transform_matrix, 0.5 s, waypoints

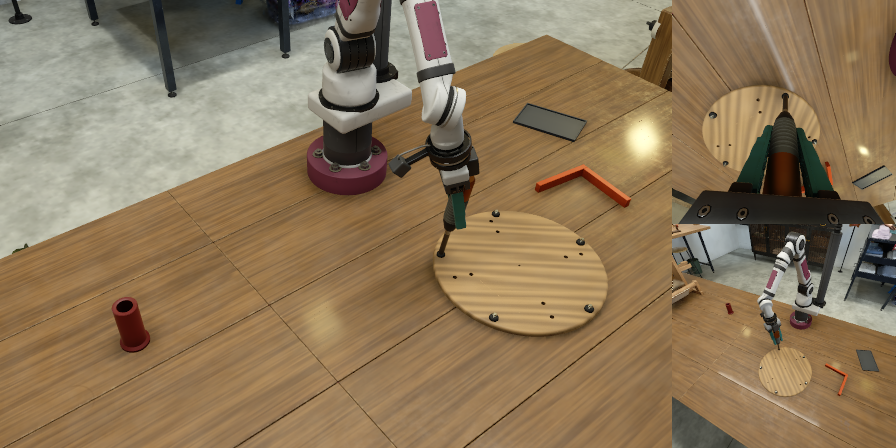R 335 -22 124, 2 27 -96, -86 50 12, 32. Camera 895 -709 867, -59 45 -67, 60 80 1
matrix: -0.514 -0.858 0.018 0.335 -0.824 0.499 0.268 -0.022 -0.239 0.123 -0.963 0.124; gripper: 0.032

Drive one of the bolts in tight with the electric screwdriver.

matrix: -0.550 -0.825 -0.131 0.355 -0.819 0.502 0.278 -0.023 -0.164 0.261 -0.951 0.120; gripper: 0.000
